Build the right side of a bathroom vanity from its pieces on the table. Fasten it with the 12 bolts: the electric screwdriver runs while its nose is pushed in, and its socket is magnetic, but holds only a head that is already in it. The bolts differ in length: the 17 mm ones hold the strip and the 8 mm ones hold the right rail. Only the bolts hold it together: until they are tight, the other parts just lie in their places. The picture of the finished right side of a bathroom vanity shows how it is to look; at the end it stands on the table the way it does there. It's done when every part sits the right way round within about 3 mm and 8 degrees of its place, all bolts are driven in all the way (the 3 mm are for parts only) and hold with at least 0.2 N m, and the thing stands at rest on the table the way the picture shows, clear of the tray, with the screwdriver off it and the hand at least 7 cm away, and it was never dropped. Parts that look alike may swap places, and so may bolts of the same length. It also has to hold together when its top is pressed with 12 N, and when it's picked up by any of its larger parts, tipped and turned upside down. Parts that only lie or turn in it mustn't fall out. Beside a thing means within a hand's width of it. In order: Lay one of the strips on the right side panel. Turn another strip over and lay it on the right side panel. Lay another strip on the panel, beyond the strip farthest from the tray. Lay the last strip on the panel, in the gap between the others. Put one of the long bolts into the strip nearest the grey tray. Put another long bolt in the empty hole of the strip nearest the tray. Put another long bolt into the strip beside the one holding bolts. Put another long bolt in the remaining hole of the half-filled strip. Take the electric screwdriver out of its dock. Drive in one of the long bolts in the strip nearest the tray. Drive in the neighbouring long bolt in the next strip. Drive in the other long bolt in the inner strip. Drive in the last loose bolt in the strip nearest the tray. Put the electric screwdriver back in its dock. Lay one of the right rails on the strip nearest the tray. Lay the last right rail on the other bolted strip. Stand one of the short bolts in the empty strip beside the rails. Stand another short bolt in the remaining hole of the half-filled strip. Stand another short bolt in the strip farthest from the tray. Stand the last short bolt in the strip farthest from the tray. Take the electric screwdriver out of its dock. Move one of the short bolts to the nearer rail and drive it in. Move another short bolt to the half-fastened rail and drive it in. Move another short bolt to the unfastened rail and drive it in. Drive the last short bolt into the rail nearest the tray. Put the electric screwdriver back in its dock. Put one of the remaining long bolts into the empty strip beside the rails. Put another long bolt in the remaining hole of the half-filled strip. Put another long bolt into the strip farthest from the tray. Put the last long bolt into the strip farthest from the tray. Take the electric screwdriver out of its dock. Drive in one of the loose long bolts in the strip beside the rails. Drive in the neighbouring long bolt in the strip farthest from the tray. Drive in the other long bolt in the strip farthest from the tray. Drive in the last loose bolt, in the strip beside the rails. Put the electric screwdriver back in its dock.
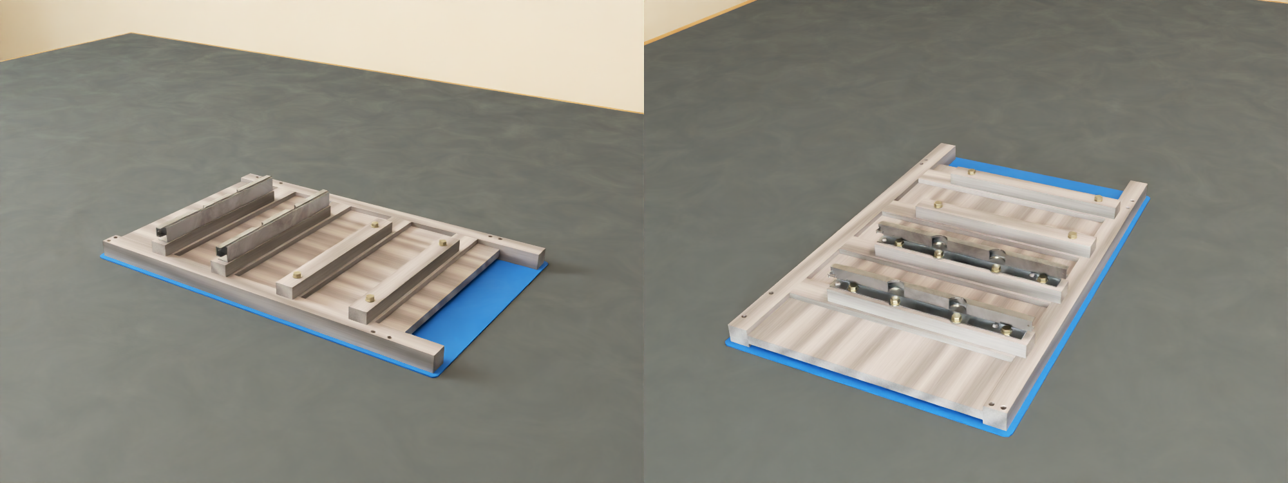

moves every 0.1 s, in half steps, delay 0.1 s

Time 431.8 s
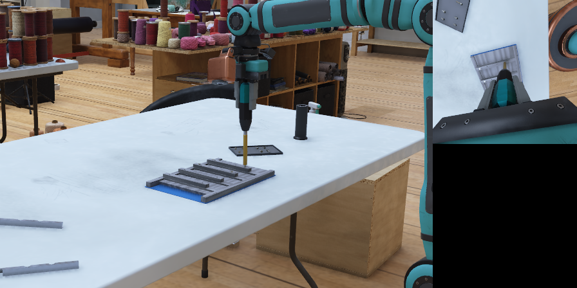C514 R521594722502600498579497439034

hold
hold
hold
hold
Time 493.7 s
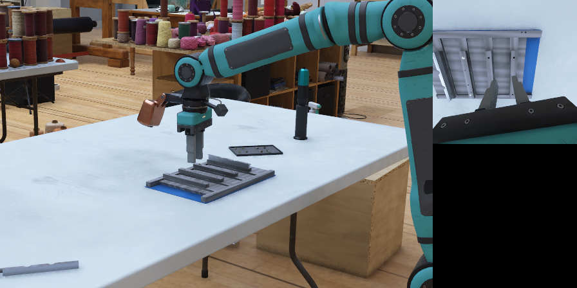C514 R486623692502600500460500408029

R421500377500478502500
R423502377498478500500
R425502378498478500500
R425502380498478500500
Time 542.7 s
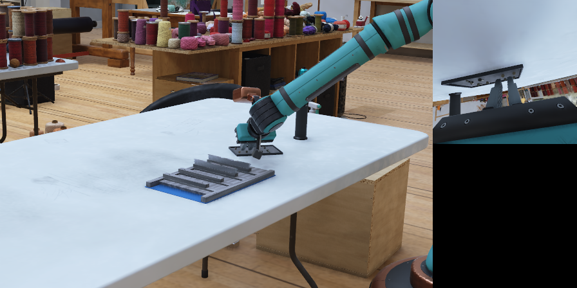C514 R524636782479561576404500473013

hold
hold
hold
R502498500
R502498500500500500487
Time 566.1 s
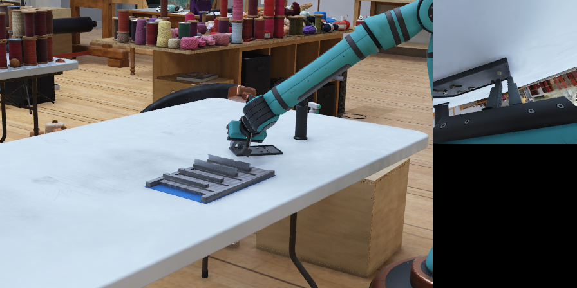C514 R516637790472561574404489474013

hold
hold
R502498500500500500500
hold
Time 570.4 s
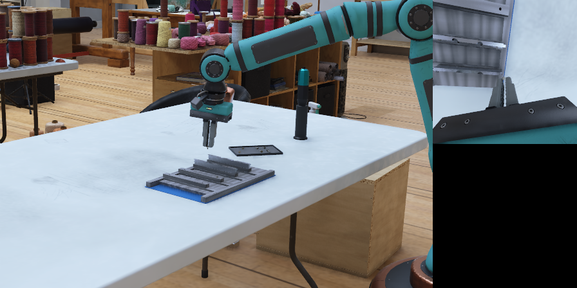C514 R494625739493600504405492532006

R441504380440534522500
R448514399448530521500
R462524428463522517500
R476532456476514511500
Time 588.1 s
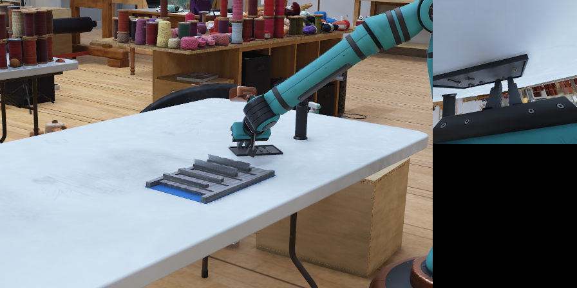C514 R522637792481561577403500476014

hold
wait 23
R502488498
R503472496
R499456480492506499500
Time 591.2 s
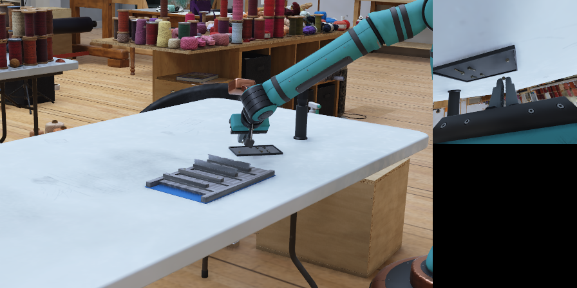C514 R521631786486567573402500481006

R470484362450530497500
R468486358448530498500
R469484356445532500500
R467484356445532502500
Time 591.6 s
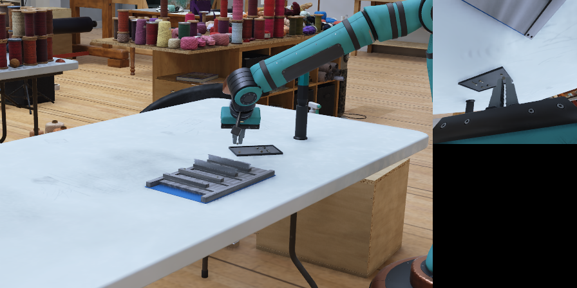C514 R517628766497583556400499496006

R465484353445532504500
R463484353447532506500
R463482353448530509500
R463482353448532511500
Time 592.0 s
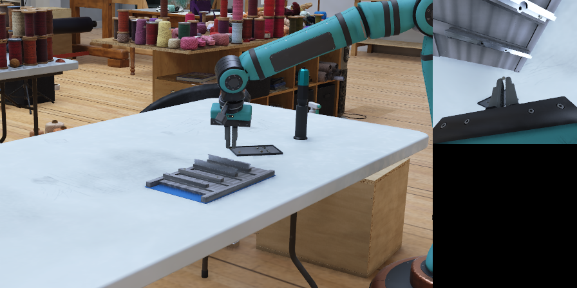C514 R511626743503595530401499514006

R461482353447532514500
R459486352447532516500
R457490354449532519500
R457496354450532521500
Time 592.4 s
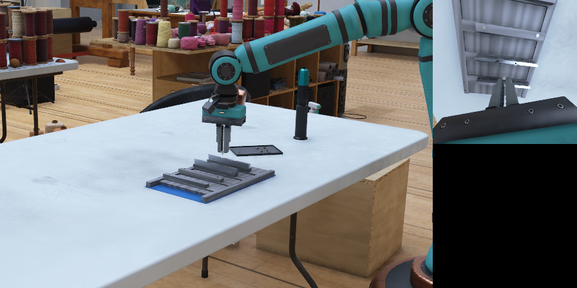C514 R505624720500600503405499531006

R454500356452532523500
R458510371456530522500
R466522390463524521500
R477534422471518516500
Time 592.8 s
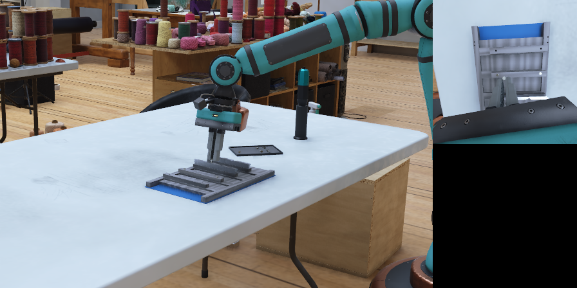C514 R499625698487597480411498546006

R487538454
R495532477
hold
R502508498498502502500
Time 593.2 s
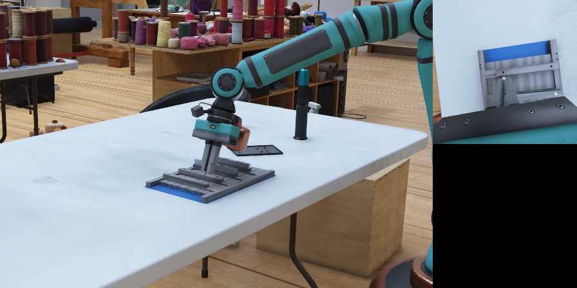C514 R495630688479593469415499553006

hold
hold
hold
hold
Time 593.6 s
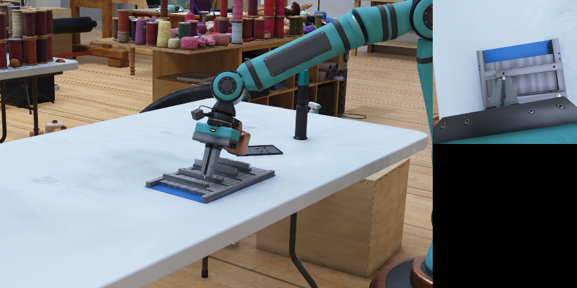C514 R495632687478592468416499554006

hold
hold
hold
hold
R502496500
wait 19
R500498498
R499500496
R497502493
R497504492
R497504492
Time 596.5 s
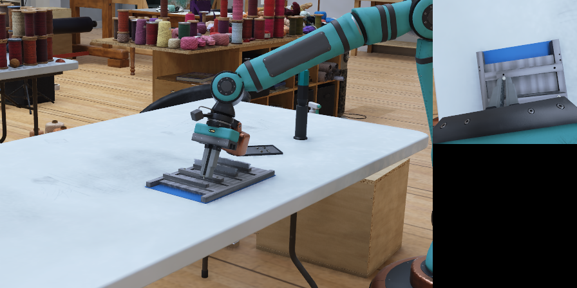C514 R495632687478592468416499554006

R497504492
R499504494
hold
R502502498
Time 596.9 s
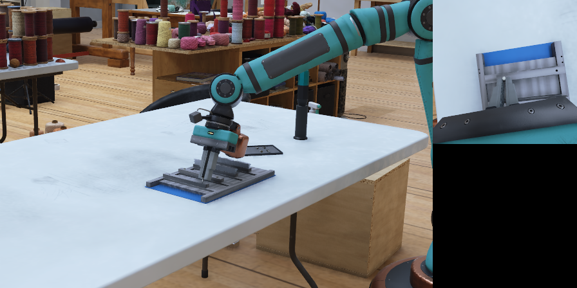C514 R494633685478592468416499554006

hold
R502502500
hold
R502500500
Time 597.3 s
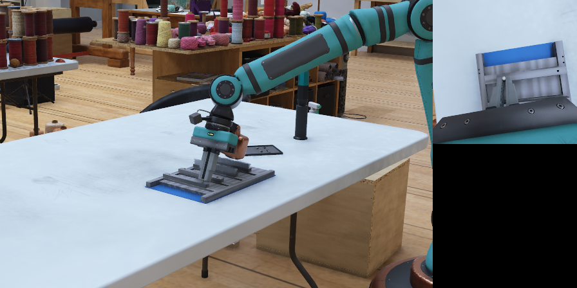C514 R494634685478592468416499554006

hold
R502498500
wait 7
R502498500500500500514
R502498500500500500504
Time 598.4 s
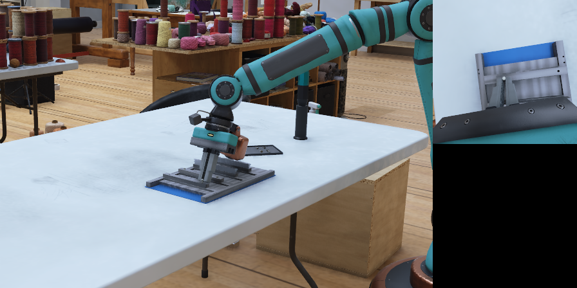C514 R494634685478592468416499554006

hold
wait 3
R504494501
R504488501
R504480501500500500504
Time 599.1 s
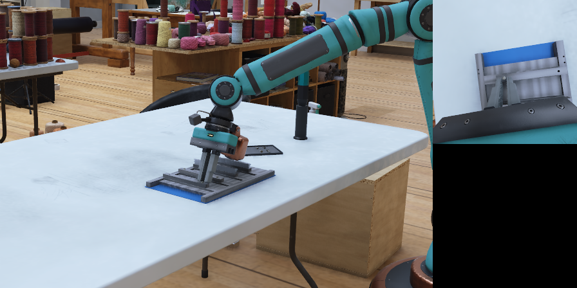C514 R494634685479592468416499554010

R502472500
R500468500
R500470500
R500474500
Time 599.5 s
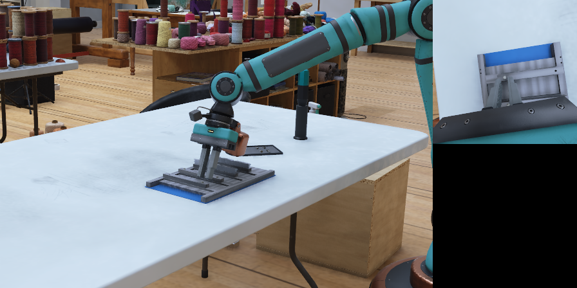C514 R494631685479593469416499554014

R502482500
R504490501500500500504
R504494501
R502496500500500500497
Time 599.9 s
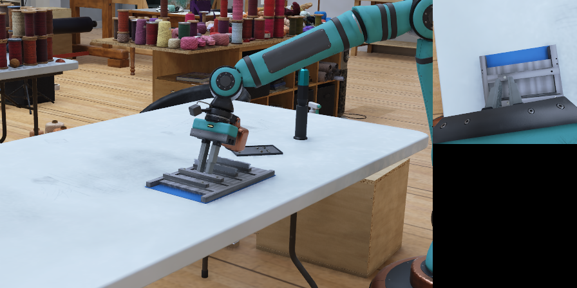C514 R494628685479593469416499554018

R502496500
hold
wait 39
R504490503502500500500
R505476509504498501500
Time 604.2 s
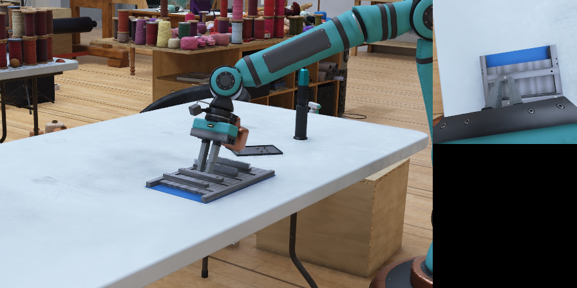C514 R494628685479593469416499554015

R512468528510494497500
R522470558520486491500
R531478590530478486500
R540488615541472482500
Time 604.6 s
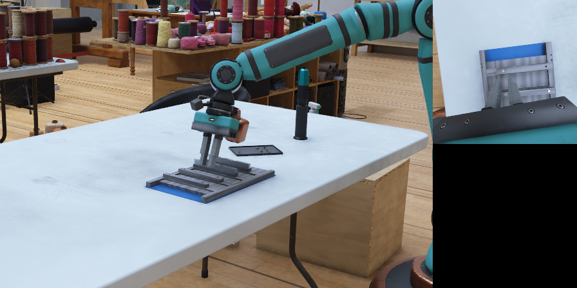C514 R496624690482595474413498550015

R545494632549468483500
R548496642555466484500
R547496648556464488503
R547496648558464490500
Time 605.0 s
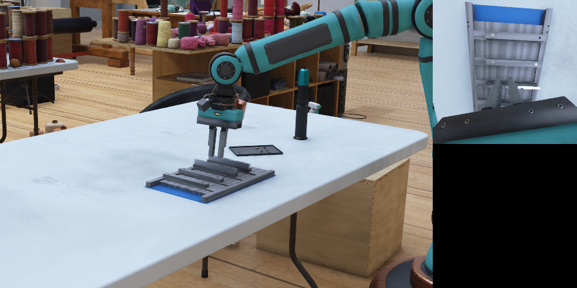C514 R502624711493600496406495533015

R545500646560464493496
R543504646559464495500
R541506646559464497497
R541506646559466499500
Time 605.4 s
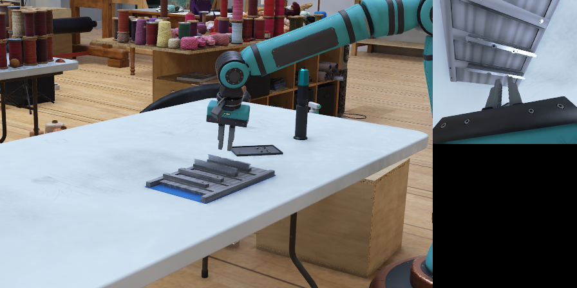C514 R508624733494597525401491512014

R540508643559466501500
R538512643558464504500
R538514641557464508500
R536514639557464510500
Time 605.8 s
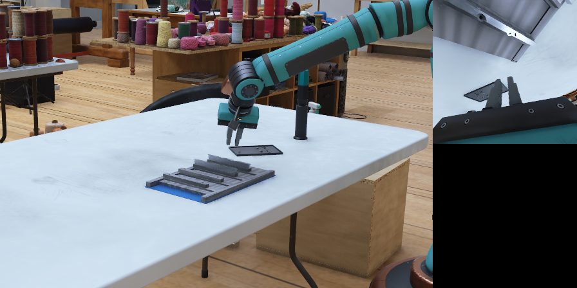C514 R514626756486585551401490491014

R534518628553466512503
R528526609545470513500
R522536582535478511496
R515540551521486509500
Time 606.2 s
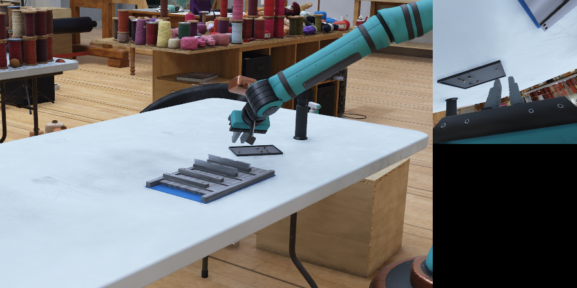C514 R518629776471567569405489471017

R506534525511492506500
R504522511506496503500
R503510505
hold
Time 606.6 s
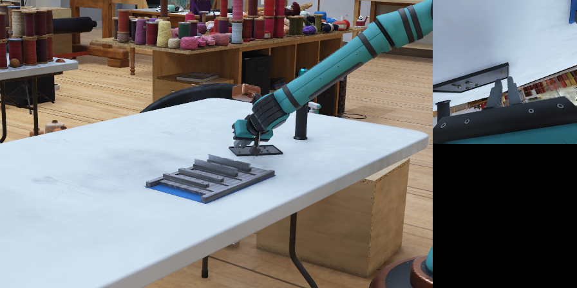C514 R519635781466561572407488466013

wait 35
R502498500
R502502498
R502506498
R502508498
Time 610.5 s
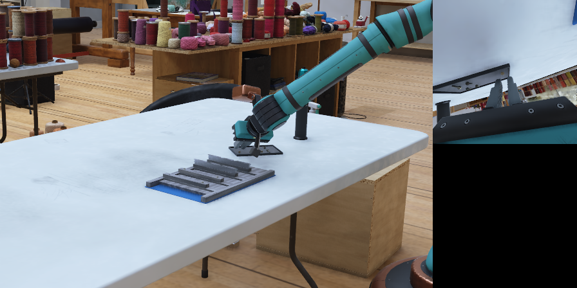C514 R519635781466561572407488466013

R502510498
R504508499
R504506499
hold
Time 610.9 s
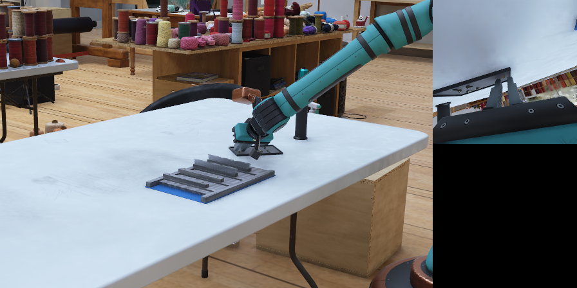C514 R519637780466561572407488466013

R502500500
hold
R502498500500500500487
R502498500
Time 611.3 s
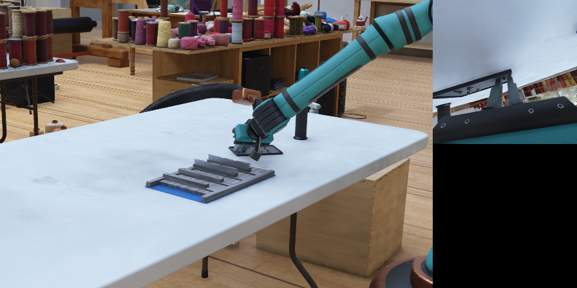C514 R519637780466561572407488466013

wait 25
R502492500
R500476498498500500500
R496458489494504499500
R483442467484512496500
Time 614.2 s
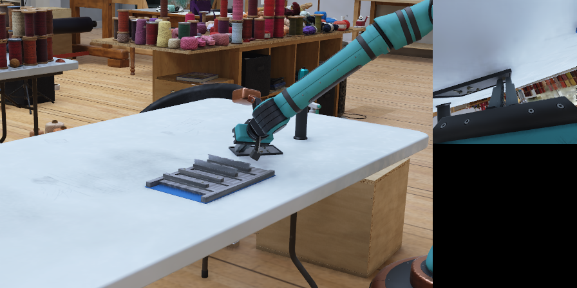C514 R519637780466561572407488466006

R468438443471520492500
R452442414457528488500
R441450392447532486500
R433456379441536489500
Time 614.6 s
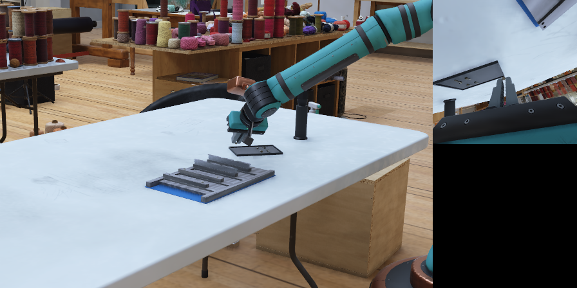C514 R515628773475570567404488476006

R428462372436536493500
R426468368434538496500
R423474365432538498500
R419482363431540502500
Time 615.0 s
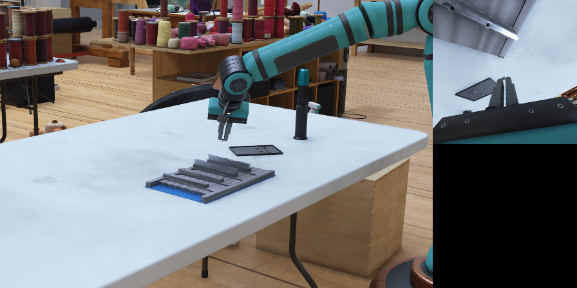C514 R505623754490589544401489499006

R415492362431540504500
R415500362432542508500
R413508364432542510500
R413514366433542514500
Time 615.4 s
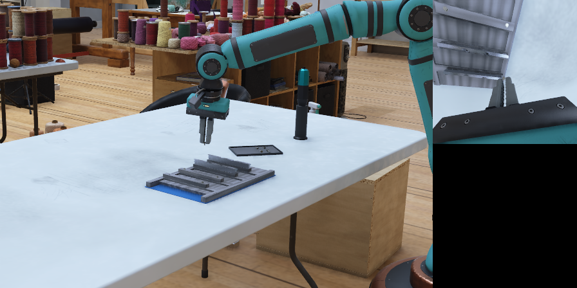C514 R492621733495599512403492524006

R416520372437540519500
R426528388446536520500
R438534410457530520500
R460540440472520514500
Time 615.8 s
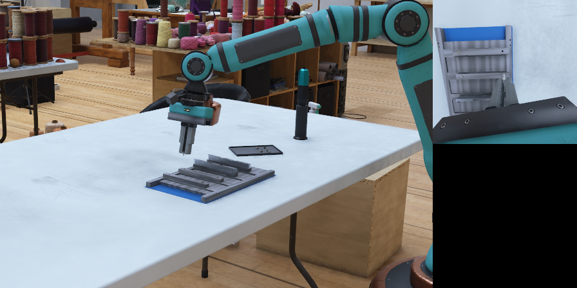C514 R479624712486597481411496546006

R479538467
R492526487491506505500
hold
hold
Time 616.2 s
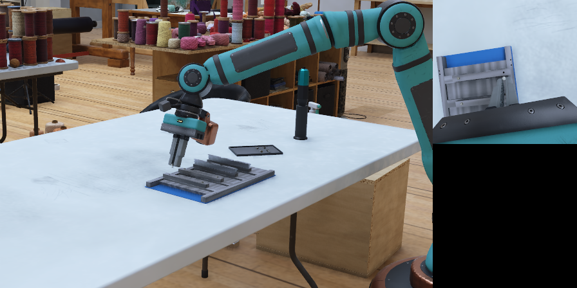C514 R474630704478593470416497554006

R502500500500500500500
hold
hold
hold
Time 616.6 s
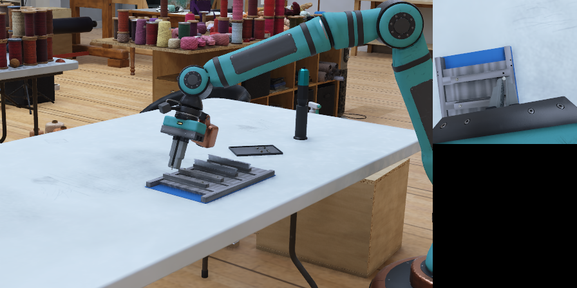C514 R473631704478593470416498554006

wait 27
R500498498
R499500496
R497502492
R497502492
R497504492
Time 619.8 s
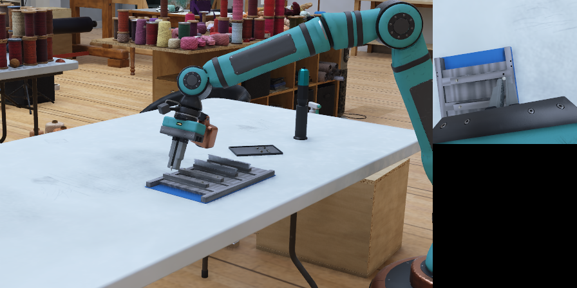C514 R473632704478593470416498554006

R497504492
R497504493
hold
R500500498
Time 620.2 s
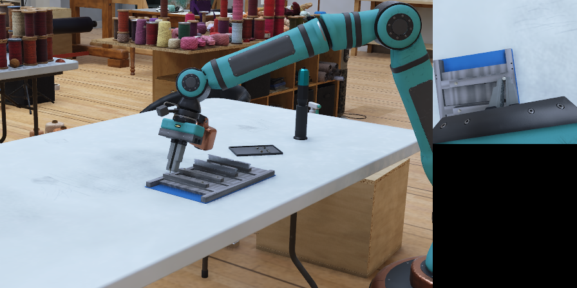C514 R472633702478593470416498554006

hold
R502500500
hold
R502500500
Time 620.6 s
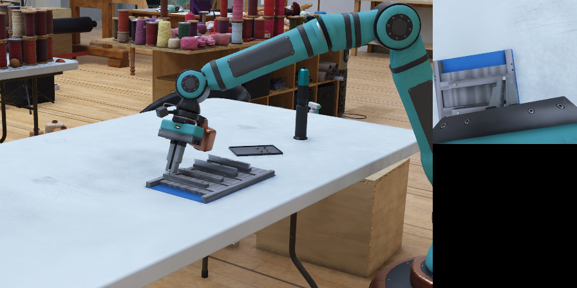C514 R472633702478593470416498554006

R502500500
R502500500
hold
hold
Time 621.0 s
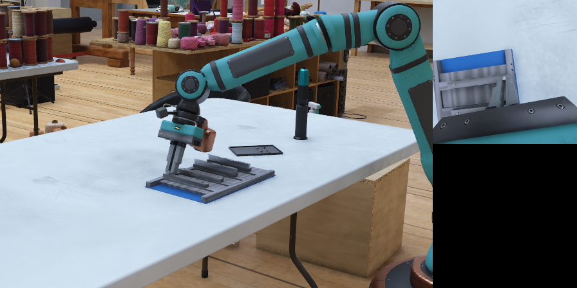C514 R472634702478593470416498554006

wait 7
R504498501500500500515
R504498501500500500505
hold
R502496500
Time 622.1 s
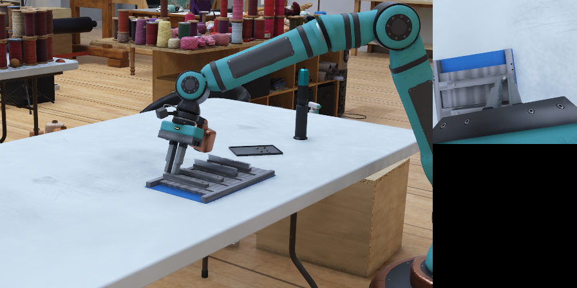C514 R472634702478593470416498554011

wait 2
R502494500
R502486500500500500504
R502478500500500500503
R502470500
R502468500
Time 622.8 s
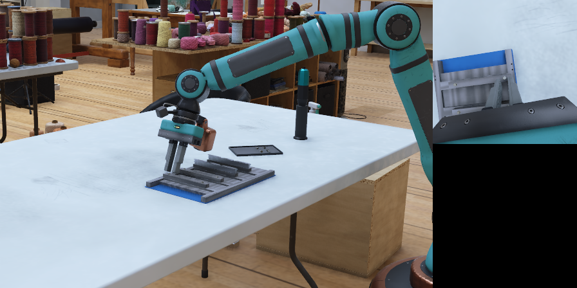C514 R472633702478593470416498554014

R502470500
R502476500
R502484500500500502504
hold
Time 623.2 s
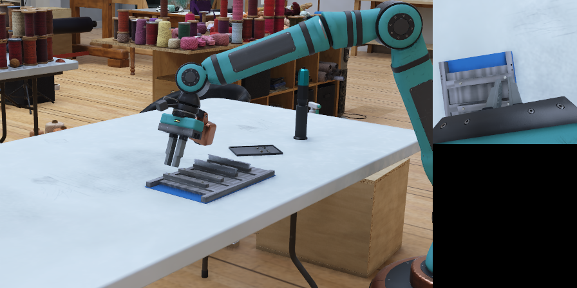C514 R472629702478593470416498554014

R502494500500500500497
R502496500500500500500
hold
hold
